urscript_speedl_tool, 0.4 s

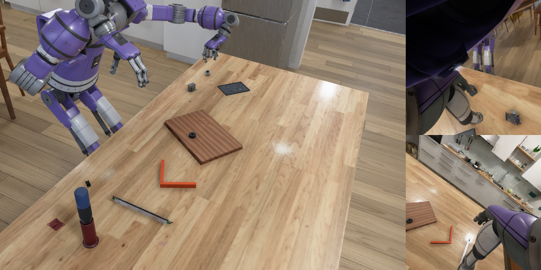R -186 541 965, 1 100 0, 91 -1 -42, 96, tips 15 -12 123, 21 106 124, 4 106 125, -13 107 122. L 103 828 1714, 0 100 0, 81 0 58, 27, tips 14 -17 124, 15 -76 125, 6 -43 74, -10 -40 66. Base. Camera 1717, 5 62 79, 100 -8 0

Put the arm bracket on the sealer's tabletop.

speedl(in_tool([0.000, 0.000, 0.000, 0.00, 0.00, 0.00]), a=5) # right
rq_move(0) # right
set_thumb([0.000, 0.000, 0.000]) # right
set_index([0.000, 0.000, 0.000]) # right
set_middle([0.000, 0.000, 0.000]) # right
set_ring([0.000, 0.000, 0.000]) # right
speedl(in_tool([0.095, 0.049, 0.078, -0.01, 0.00, 1.02]), a=5) # left
rq_move(182) # left
set_thumb([0.000, 0.000, 0.000]) # left
set_index([0.000, 0.000, 0.000]) # left
set_middle([0.000, 0.000, 0.000]) # left
set_ring([0.000, 0.000, 0.000]) # left
set_base([0.000, 0.000, 0.000])
